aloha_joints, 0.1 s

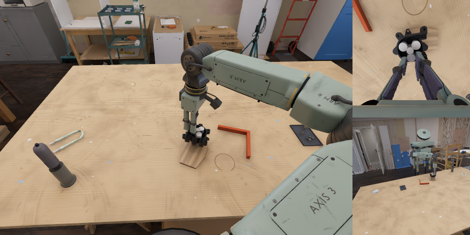R joints 68 110 -86 111 -70 87 166, 672 -77 111, 0 0 -100, -84 54 0, 19. Torso joints 581. Base. Camera 239 -3 555, 73 -3 -68, -4 -100 0
[1.180, 1.913, -1.494, 1.929, -1.223, 1.523, 2.900, 0.16, 0.581, 0.000, 0.000, 0.000]

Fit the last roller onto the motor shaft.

[1.179, 1.908, -1.503, 1.935, -1.231, 1.514, 2.904, 0.08, 0.581, 0.000, 0.000, 0.000]
